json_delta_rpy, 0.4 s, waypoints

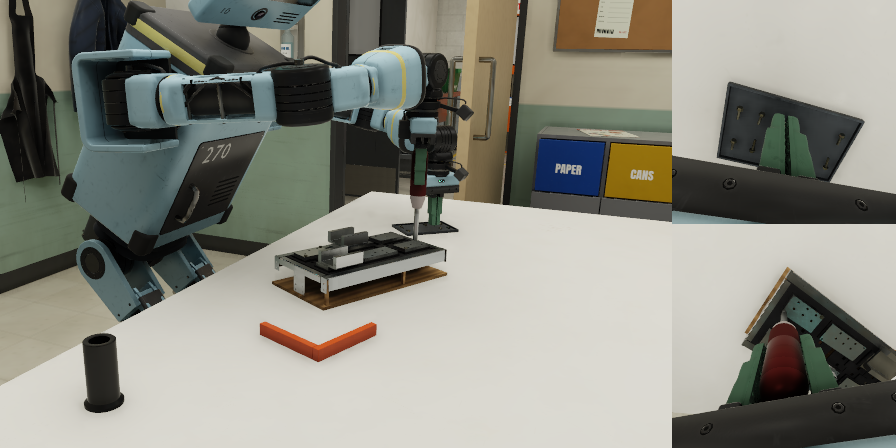R 529 43 200, 0 0 -100, 33 -94 0, 34. L 489 367 31, 1 0 -100, -70 -71 0, 2. Base. Camera 851 -1163 422, -37 89 -25, 92 39 2

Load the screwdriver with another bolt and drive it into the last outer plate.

{"right": {"position": {"x": 0.5, "y": 0.1, "z": -4.3}, "rotation": {"roll": 0.2, "pitch": 0.0, "yaw": -0.1}, "grip": 0.00}, "left": {"position": {"x": -0.2, "y": 0.9, "z": 15.4}, "rotation": {"roll": 0.0, "pitch": 0.5, "yaw": 2.8}, "grip": 0.00}, "base": {"forward": 0.0, "left": 0.1, "turn_left": 0.0}}
